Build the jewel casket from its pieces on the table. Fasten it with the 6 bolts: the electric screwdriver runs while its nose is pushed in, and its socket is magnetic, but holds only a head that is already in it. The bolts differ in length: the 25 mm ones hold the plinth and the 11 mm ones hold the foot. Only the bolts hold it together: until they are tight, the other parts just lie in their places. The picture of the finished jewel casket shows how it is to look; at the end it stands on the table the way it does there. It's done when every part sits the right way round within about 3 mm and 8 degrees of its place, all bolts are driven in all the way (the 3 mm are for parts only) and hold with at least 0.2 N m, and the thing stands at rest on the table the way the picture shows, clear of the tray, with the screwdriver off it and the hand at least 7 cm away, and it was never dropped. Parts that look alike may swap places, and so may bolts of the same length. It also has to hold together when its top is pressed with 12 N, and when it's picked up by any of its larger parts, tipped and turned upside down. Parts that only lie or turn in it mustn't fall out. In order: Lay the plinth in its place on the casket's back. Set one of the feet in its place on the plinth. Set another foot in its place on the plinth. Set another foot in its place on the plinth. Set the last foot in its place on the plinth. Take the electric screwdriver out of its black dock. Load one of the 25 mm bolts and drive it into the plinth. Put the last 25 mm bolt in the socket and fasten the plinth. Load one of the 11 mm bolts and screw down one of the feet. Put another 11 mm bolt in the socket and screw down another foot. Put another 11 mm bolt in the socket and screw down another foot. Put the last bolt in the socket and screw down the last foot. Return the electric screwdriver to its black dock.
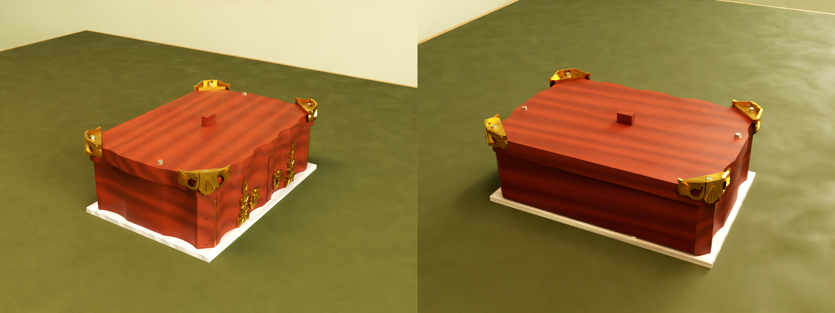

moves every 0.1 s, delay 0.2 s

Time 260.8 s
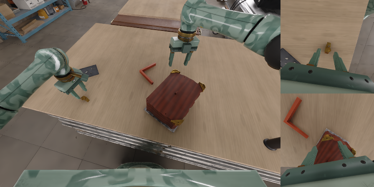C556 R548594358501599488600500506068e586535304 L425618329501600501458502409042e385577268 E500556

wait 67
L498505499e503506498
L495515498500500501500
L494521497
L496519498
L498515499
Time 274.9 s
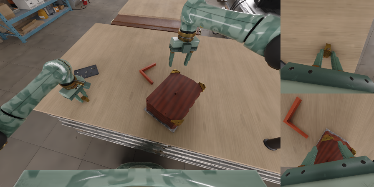C556 R548594358501599488600500506068e586535304 L422629328501600502458502409025e388583264 E500556

R482486488500483505500 L508466498500506492500e493488504
R476482486500480505500 L515461498501511486500
R473480484500478506500 L524462499502514482500
R472480482500476507500 L531464499503515480500
R473480483500476507500 L540468498504515480500
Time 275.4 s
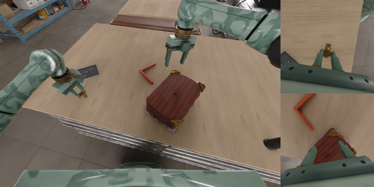C556 R539588352496599488594508534072e586533303 L427614328515599502448510415025e384577266 E500556

R473480483500476507500 L546472498505515480500e514511507
R473480482501475507500 L548474498507515480500
R473480482502476507500 L547476497509514480500
R472479483502476507500 L545477498509513480500
R470479484502476507500 L543477499509512480500e527522505
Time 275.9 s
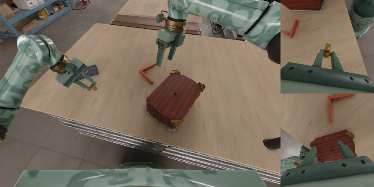C556 R525578344490599486569517570072e584532304 L448599327547588502436536433025e389580269 E500556

R469479484502476507500 L542477499510511480500
R472480485502477507500 L542476498511510480500
R474480484503478508500 L543474498512510480500
R478482484503480507500 L543475499512509481500e542520502
R483486487502485505500 L539478499511507483500
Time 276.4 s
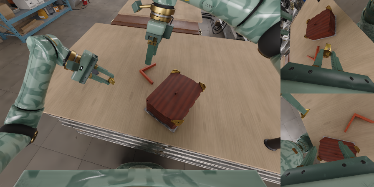C556 R507565334483597484523520595072e576529306 L475584326579561502445573460025e408593272 E500556

R488491490501489503500 L532481499510505486500
R492494493501493502500 L522486499507504490500
R495495496501496502500 L513490499505502493500
R496497497500497501500 L507494499503501496500
R497498497500498501500 L504497499501501498500
